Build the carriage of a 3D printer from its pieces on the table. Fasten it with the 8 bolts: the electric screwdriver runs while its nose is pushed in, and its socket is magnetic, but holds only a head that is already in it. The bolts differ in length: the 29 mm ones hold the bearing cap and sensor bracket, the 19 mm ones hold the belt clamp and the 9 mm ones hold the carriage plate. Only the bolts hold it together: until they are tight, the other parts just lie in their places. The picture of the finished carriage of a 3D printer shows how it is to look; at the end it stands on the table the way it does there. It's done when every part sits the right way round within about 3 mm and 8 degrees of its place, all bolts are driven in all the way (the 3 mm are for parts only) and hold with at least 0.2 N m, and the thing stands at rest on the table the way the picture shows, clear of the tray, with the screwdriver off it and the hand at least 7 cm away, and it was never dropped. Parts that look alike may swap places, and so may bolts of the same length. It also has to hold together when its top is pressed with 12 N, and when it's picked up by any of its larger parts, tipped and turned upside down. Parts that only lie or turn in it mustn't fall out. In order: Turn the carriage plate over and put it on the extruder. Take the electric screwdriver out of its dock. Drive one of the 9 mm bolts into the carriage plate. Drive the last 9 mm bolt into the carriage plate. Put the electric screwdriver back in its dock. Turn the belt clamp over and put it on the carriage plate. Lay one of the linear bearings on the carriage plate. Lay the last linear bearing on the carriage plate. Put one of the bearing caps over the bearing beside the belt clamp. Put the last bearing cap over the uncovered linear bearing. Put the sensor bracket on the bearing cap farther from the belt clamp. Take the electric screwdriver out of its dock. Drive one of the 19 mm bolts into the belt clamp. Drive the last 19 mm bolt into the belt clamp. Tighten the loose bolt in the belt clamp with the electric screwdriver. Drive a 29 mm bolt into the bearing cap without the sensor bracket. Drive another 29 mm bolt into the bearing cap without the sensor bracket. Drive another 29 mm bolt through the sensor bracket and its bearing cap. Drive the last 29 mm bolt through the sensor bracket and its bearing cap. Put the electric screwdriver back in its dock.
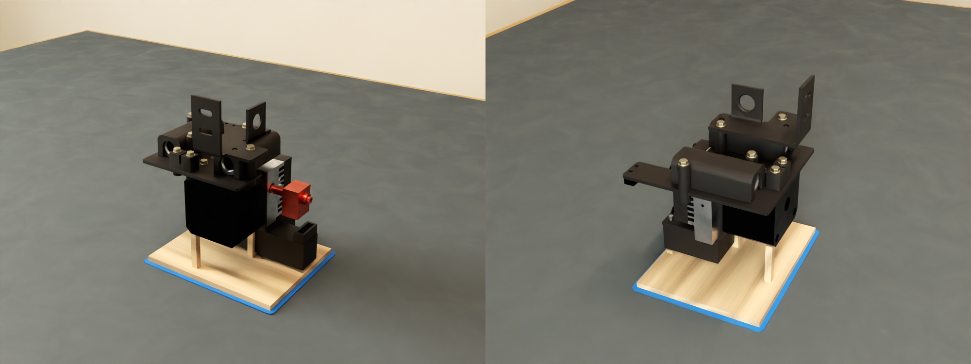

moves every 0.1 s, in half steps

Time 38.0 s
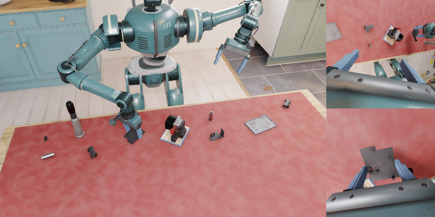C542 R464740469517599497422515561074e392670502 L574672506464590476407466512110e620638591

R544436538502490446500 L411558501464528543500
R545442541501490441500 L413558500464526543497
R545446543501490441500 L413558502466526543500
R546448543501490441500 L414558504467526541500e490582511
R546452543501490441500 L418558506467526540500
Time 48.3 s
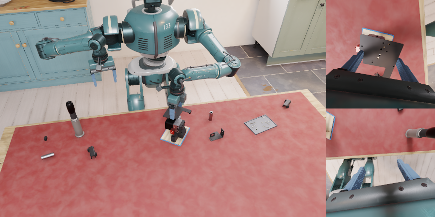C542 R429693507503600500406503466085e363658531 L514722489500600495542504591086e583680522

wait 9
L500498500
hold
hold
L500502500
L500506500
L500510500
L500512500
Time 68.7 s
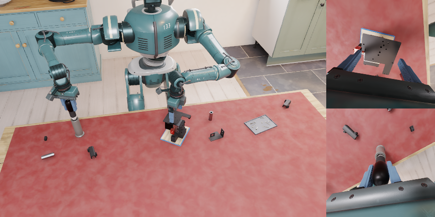C542 R388713484503600499401503516034e356657551 L514726488500600495542504591097e582682522

R500430500
R500424500
R500426500
R500426500
R501426498
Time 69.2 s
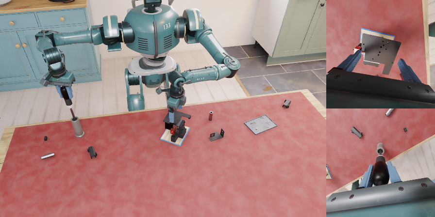C542 R388693484503600499401503516034e356657549 L514726489500600495542504591097e582682522

R501432498
R501442498
R500462500
R502484501
hold
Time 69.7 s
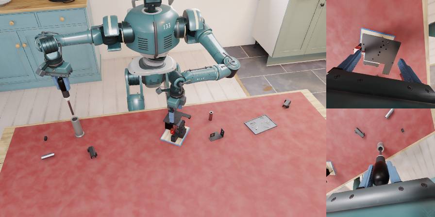C542 R388683484503600499401503516034e358657545 L514726489500600495542504591097e582682522

R500498500
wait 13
B500504500
B500511500
B500518500
L502500501 B500523500
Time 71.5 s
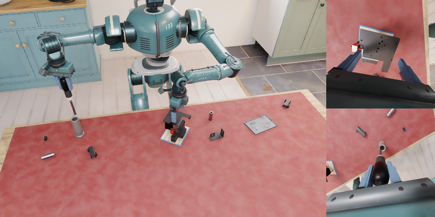C542 R392683485503600499401503516034e362657546 L518726489500600495542504591097e586682523

B500528500
B499531500
B499534500
B500535501
B500534501
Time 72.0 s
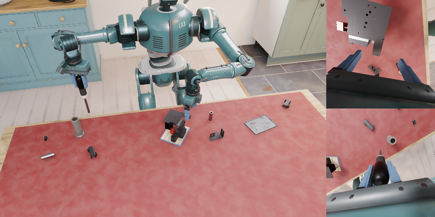C542 R409683488503600499401503516034e378657548 L535726492500600495542504591097e603682526

B500532500
B500530500
B500526500
B499521500
B499514500
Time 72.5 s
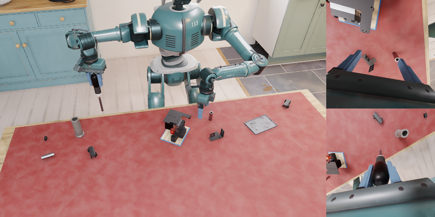C542 R424683490503600499401503516034e393657551 L550726495500600495542504591097e618682529

B500508500
hold
hold
hold
hold
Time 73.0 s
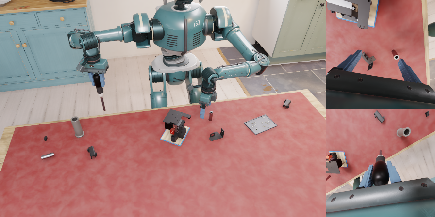C542 R426683491503600499401503516034e395657551 L552726495500600495542504591097e620682529

hold
hold
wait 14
R506494500 L501498504
R523484500 L504490512
R540476499e510496472 L507484522500502500497
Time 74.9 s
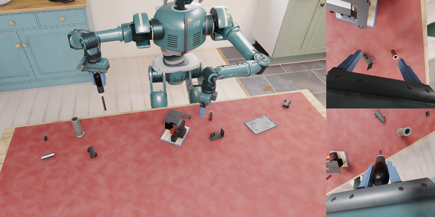C542 R428681491503600499401503516034e396657550 L552725496500600495542504591097e621682529

R568472498e516484459 L517474536500504500507
R594470498e523476445 L529468550500506500493e537492521
R606474498 L540466556500508500500
R615472497e541476423 L547468554502512501486e553482531
R616476495e545464429 L556468547500516500500
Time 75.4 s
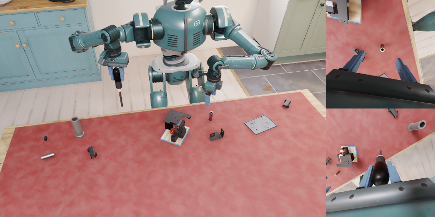C542 R452675490502600499401503516034e403652534 L560717509500600495548505588079e631678536

R609486497e546458440 L563478545500518500488
R607486496e551448443 L567484538502520501500
R609488495e559450444 L573490533502522501485
R609492497e564452448 L575498528503524499500
R611494498 L577502522503526499485
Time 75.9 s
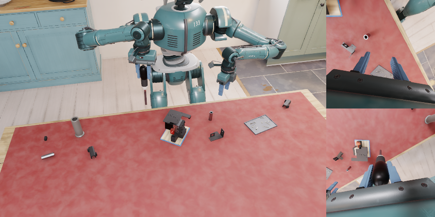C542 R481672489502600499401502516034e418640518 L579714519499600495564504577055e647674552

R611494498e579464449 L576506513500524500500
R610496500 L576514507500524500486
R610496500 L576518501500524500500
R612498500 L574522494500524500488
R609500497e595482469 L572528489500522500500
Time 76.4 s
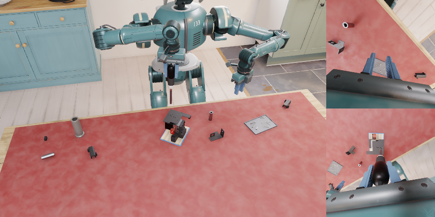C542 R511671489502600499401502516034e442632505 L600717521497600496580505560024e656670571

R607502496 L569534483500520500491
R607504496 L567538478500518500500
R607506496 L562540473501516498495
R608510495 L558544467501512498500
R608514495 L553546463500510500500
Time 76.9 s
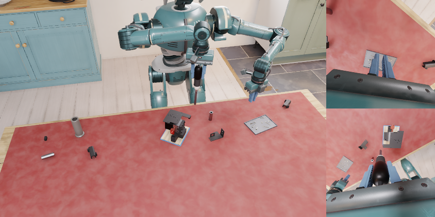C542 R540673488502600499401502516034e470630501 L618728514497600497588504547010e658670576

R608518495 L545548462500508500500
R603522495e603508514 L536546462498506499500
R582526496 L526536469
R556526498 L516524478
R528516497 L506512487
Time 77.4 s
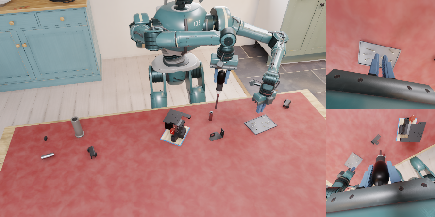C542 R564680488502600499401502516034e494633504 L627739506497600497590504543010e656674572

hold
L500500500500500500500
hold
hold
hold
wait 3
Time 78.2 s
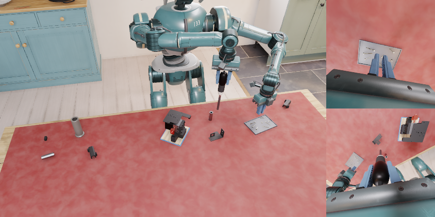C542 R565680487503600499401503516034e495634504 L627739505497600497590504543010e656675572

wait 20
L502502501500504500500
L509512499500518500500e499496496
L516524497502534501500
L518528496502552501500
L518530498502560501500
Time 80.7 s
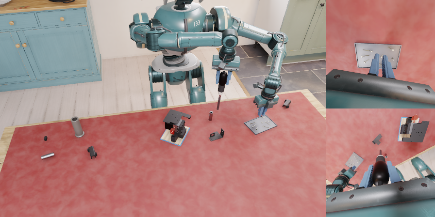C542 R565680487503600499401503516034e495634504 L631743505496600499598504520010e655675571

L516526497500548500500
L514522496500534500500
L509512499
L502504501500504500500
hold
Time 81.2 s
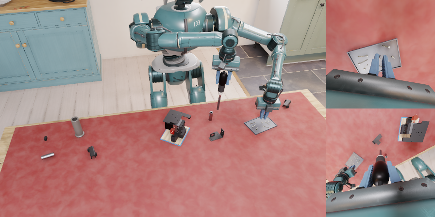C542 R565680487503600499401503516034e495634504 L634748504496600500600504494010e655676570

hold
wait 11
L500502500
L500506500
L498510499
L499512497500502500500
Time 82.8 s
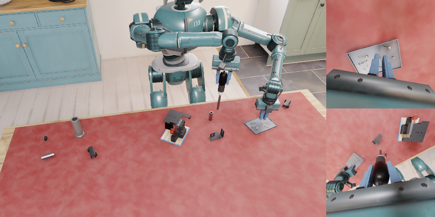C542 R565680487503600499401503516034e495634504 L634749504496600500600504494010e655676570

L501512498
L500510500
L500510500
L500510500
L500508500
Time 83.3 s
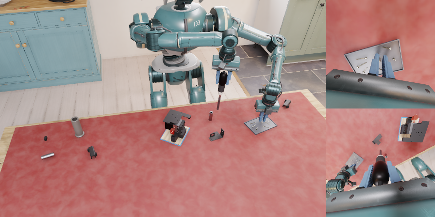C542 R565680487503600499401503516034e495634504 L634752504496600500600504493010e654678569

L500506500
L500506500
L499506502
L499504502
L500504500
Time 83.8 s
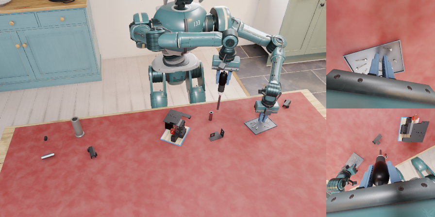C542 R565680487503600499401503516034e495634504 L634754504496600500600504493010e654678569

L500504500
L500504500
hold
L500500500
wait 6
L500500500500500500497
hold
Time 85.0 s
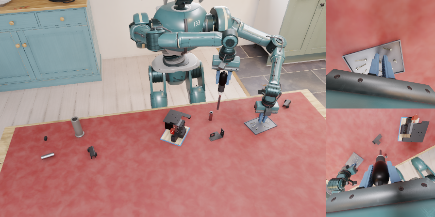C542 R565680487503600499401503516034e495634504 L634754504496600500600504493008e654678569

hold
hold
hold
hold
L500500500500500500497
hold
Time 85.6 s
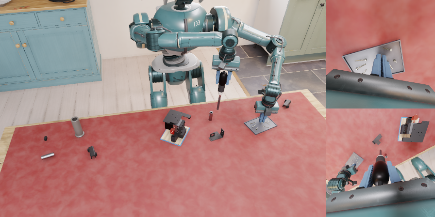C542 R565680487503600499401503516034e495634504 L634754504496600500600504493002e654678569

hold
L500500500500500500509
hold
hold
hold
L500500500500500500509
